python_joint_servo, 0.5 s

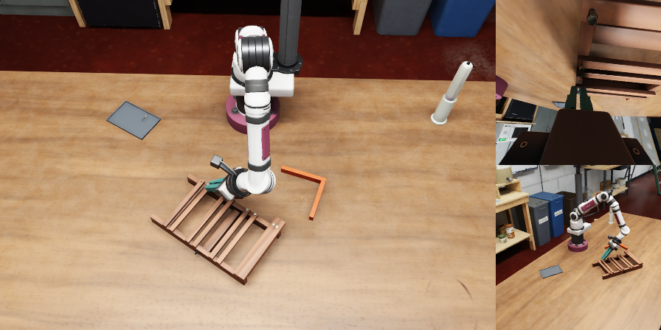R joints -6 47 106 -57 72 -44, 303 -98 53, -36 -56 -74, 85 -53 -1, 6. Camera 903 62 1084, -55 -5 -84, -6 100 -3
arm.servo_j([-0.099, 0.826, 1.856, -0.992, 1.256, -0.764])
arm.gripper.move(0.006)

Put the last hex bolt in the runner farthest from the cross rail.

arm.gripper.move(0.012)
